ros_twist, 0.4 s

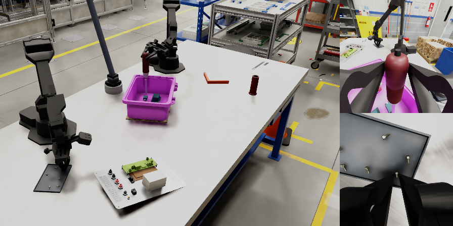R 312 -616 17, 2 0 -100, -77 64 -2, 10. L 208 25 244, -20 -95 -26, -98 20 0, 35. Camera 1162 -1195 852, -47 72 -52, 83 56 3

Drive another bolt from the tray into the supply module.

right_twist: {linear: {x: -0.001, y: 0.000, z: -0.004}, angular: {x: -0.01, y: -0.01, z: 0.00}}
right_gripper: {position: 0.010}
left_twist: {linear: {x: 0.000, y: 0.000, z: 0.000}, angular: {x: 0.00, y: 0.00, z: 0.00}}
left_gripper: {position: 0.025}
